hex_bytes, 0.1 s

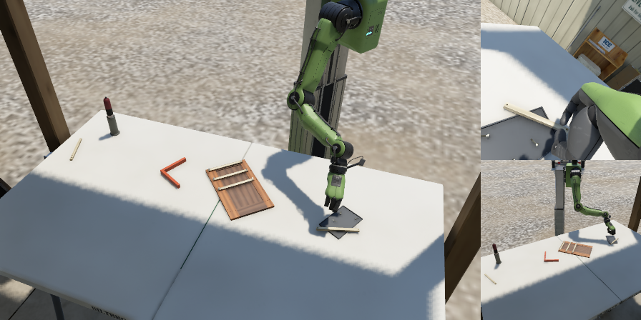R 340 1119 1030, -4 100 -4, -26 -5 -96, 1, tips 18 35 106, 18 59 108, 6 44 74, -10 40 66. Base. Camera 1197, -1 65 76, 100 1 0

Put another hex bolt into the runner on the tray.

8027F883780583A82CFC8800800800800800800800800800800800800800800800
